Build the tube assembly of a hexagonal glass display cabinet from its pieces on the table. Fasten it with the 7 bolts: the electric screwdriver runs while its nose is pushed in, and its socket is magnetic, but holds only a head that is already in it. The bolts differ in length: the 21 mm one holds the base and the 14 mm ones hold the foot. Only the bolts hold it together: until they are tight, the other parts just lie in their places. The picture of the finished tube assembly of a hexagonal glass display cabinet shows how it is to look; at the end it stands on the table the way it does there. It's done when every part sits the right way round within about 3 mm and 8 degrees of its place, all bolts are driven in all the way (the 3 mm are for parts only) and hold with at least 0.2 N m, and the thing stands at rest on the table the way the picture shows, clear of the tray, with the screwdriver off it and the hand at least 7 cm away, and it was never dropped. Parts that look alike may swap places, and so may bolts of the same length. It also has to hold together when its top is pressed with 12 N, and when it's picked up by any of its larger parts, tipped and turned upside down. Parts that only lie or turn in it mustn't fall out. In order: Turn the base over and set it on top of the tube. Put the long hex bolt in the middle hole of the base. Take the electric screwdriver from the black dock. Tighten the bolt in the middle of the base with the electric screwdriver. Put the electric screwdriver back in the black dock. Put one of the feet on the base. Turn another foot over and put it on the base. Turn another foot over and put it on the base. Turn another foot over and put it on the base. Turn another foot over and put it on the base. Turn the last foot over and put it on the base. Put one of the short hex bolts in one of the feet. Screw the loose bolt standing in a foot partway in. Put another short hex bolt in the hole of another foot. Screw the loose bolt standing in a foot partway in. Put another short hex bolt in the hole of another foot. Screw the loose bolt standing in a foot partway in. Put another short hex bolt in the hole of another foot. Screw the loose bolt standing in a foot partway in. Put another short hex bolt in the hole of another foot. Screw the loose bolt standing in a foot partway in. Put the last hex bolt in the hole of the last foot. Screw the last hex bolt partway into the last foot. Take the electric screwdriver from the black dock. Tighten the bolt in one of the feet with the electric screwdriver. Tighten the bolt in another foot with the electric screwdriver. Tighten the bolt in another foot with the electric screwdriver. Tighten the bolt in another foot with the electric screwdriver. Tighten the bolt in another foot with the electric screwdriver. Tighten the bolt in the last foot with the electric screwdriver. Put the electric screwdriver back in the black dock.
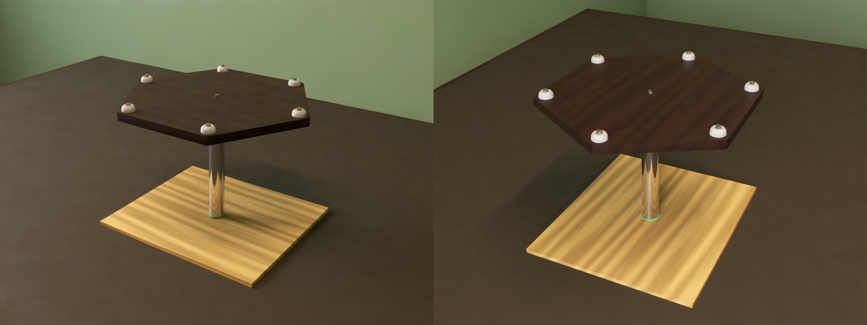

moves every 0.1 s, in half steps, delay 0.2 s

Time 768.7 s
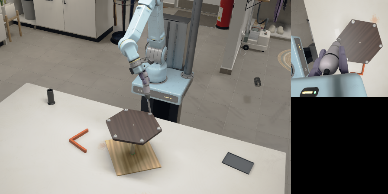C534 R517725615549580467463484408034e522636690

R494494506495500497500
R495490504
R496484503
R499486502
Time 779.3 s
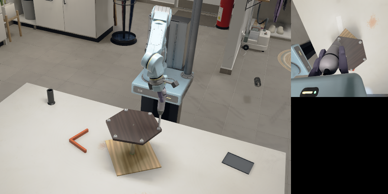C534 R537723573531595490465501406034e532652657

R500508500
hold
R498506499
hold
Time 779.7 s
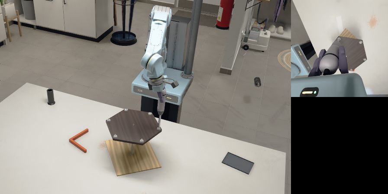C534 R537724574531595490465501406034e532652656

R500508500
hold
hold
hold
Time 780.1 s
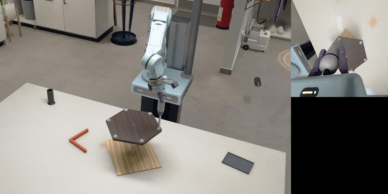C534 R537724574531595490465501406034e532653656

R498508499
hold
hold
hold
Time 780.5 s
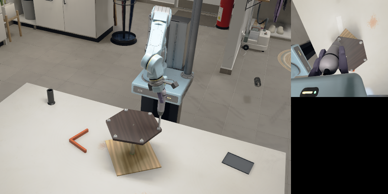C534 R537724574531595490465501406034e532653656

R500508500
hold
hold
hold
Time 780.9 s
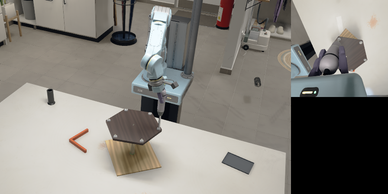C534 R537725574531594490465502406034e532653656

R500508500
hold
hold
hold
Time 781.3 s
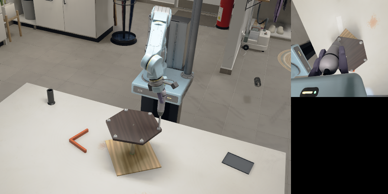C534 R537725574531595490465501406034e532653656

R498508499
hold
hold
R500508500
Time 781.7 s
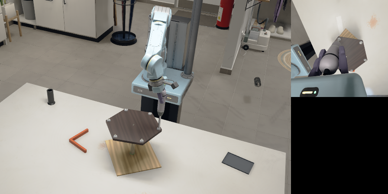C534 R537725574531595490465501406034e532653656

hold
hold
hold
R500508500
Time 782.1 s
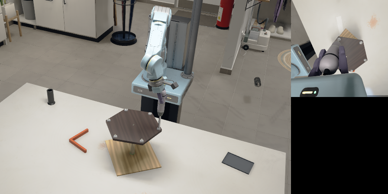C534 R537725574531594490465501406034e532653656

hold
hold
R498508499
hold
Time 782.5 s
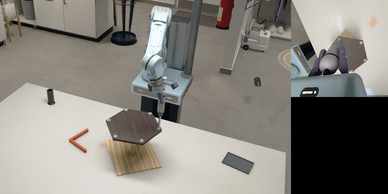C534 R537725574531595490465501406034e532653656

hold
R500508500
hold
hold
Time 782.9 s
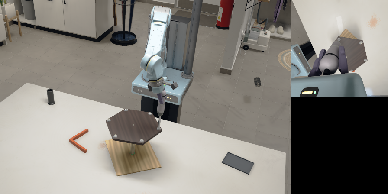C534 R537725574531594490465502406034e532653656

hold
R500508500
hold
hold
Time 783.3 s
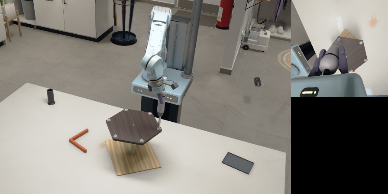C534 R537725574531594490465501406034e532653656

hold
R498508499
hold
hold
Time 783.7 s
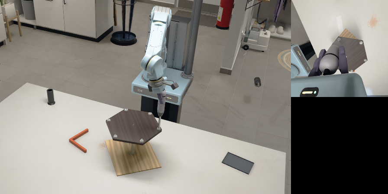C534 R537725574531595490465501406034e532653656

R500508500
hold
hold
hold
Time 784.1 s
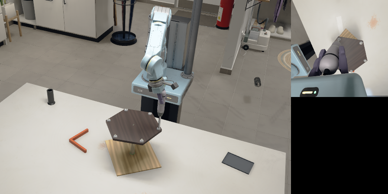C534 R537726574531594490466501406034e532653656

hold
hold
hold
hold
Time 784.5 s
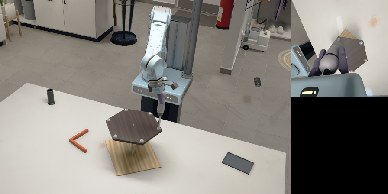C534 R537726574531594490465501406034e532653656

hold
hold
hold
Re516504495
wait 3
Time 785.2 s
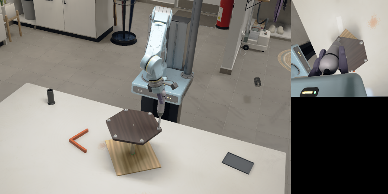C534 R537726574531594490465501406034e533653656

hold
hold
hold
hold
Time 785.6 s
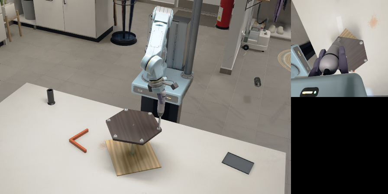C534 R537726574531594490465501406034e533653656

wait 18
R499506502499500502500
R499504506496500500500
R499502511493500501500
R499502515490500501500
R499502518490500501500
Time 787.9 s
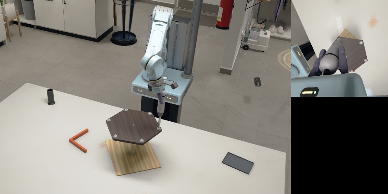C534 R537725574531594488465500406034e533652657

R499502518488500501500
R499502518488500501500
R501504519487500502500
R500504521487500502500
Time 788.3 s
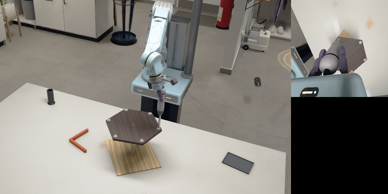C534 R536725578532593480465492407034e533648663

R500504521488500501500
R499504518488498501500
R501504519490498501500
R501506519487500502500
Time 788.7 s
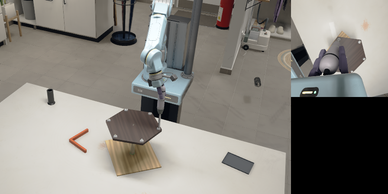C534 R537725582531590471465482408034e533644670

R501506519488500501500
R499506518488500501500
R500506516490500501500
R500504516490500501500
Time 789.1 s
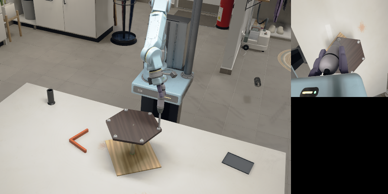C534 R537725587531587462465473410034e532641676

R500500513493500501500
R500494509495500502500
R500490504
R499486502
